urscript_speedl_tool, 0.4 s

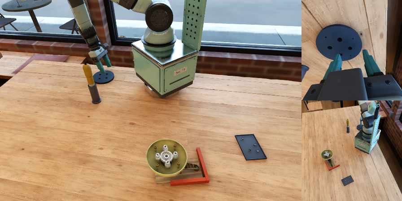R -286 615 974, 27 96 -11, 39 0 92, 56. Camera 667, -3 67 74, 100 4 0

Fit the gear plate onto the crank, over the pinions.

speedl(in_tool([0.003, -0.018, -0.001, 0.22, -0.18, 0.65]), a=5)
rq_move(119)
